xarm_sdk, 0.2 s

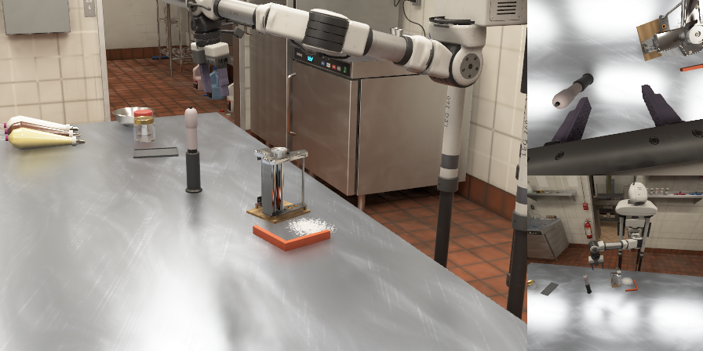R 748 -302 307, -14 -2 -99, -25 97 1, 73. Base. Camera 1286 1444 648, -34 -89 -30, -93 36 -1
arm.set_servo_cartesian([747.8, -301.7, 307.2, 179.2, -7.9, -165.4])
arm.set_gripper_position(562)
base.move(0.0, 0.0, 0.0)

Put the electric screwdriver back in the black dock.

arm.set_servo_cartesian([741.0, -275.4, 307.1, 179.1, -9.0, -182.4])
arm.set_gripper_position(585)
base.move(0.0, 0.1, 0.0)
